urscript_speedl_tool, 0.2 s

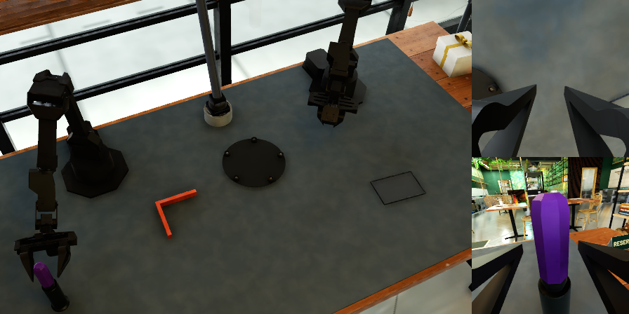R -475 1159 609, 19 12 -97, -98 0 -20, 60. L 296 1167 1146, 0 100 0, 96 0 -27, 30. Camera 1310, 0 76 65, 100 0 0

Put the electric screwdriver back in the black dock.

speedl(in_tool([0.001, 0.010, -0.111, -0.01, 0.05, -0.02]), a=5) # right
rq_move(25) # right
speedl(in_tool([0.000, 0.000, 0.000, 0.00, 0.00, 0.00]), a=5) # left
rq_move(139) # left
